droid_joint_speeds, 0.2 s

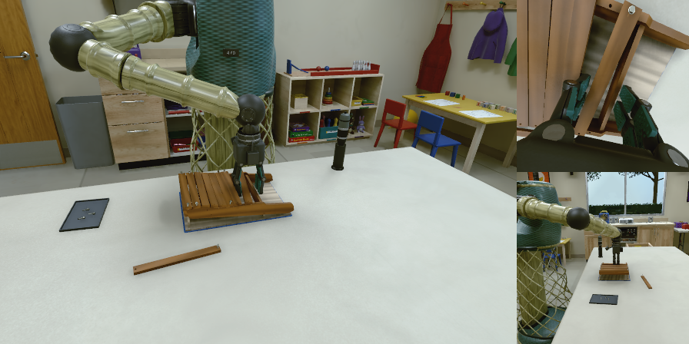R joints 83 24 74 104 78 74 71, 649 46 61, 0 -1 -100, -21 98 -1, 52. Torso joints 719. Base. Camera 1463 4 517, -89 8 -45, 8 100 2

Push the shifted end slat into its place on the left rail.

[0.00, 0.00, 0.00, 0.00, 0.00, 0.00, 0.00, 0.53, 0.000, 0.000, 0.000, 0.00]
